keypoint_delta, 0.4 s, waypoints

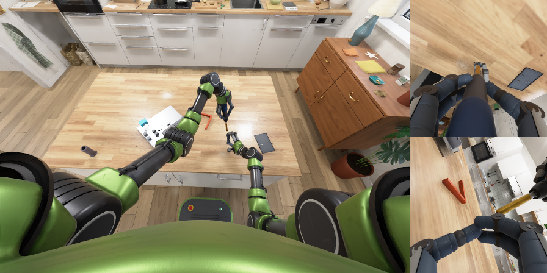R 152 790 473, -47 3 88, 20 -97 14, 0, tips 0 -5 129, 12 3 130, -12 5 131. L 123 654 523, 17 92 -36, 89 2 45, 19, tips 0 17 144, 12 -18 146, -12 -20 147. Base. Camera 876, 0 87 50, 100 0 0

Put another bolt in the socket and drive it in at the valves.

R499499500502502500502502500t500503497i500497499m500493496 L526511531463497474496486478t500473486i500522490m500528488 B500500500
